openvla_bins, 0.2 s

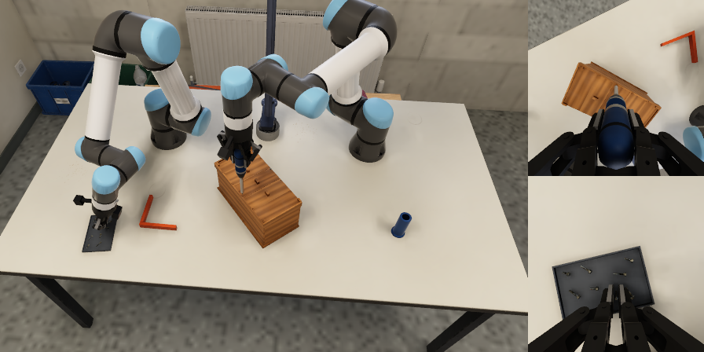R -559 160 1349, -34 55 76, 16 -76 62, 7. L -70 -52 1141, -1 63 77, -89 -35 28, 34. Camera 1197, 0 -63 -78

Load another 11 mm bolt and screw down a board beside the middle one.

128 130 130 128 128 128 25 128 130 131 128 128 128 72
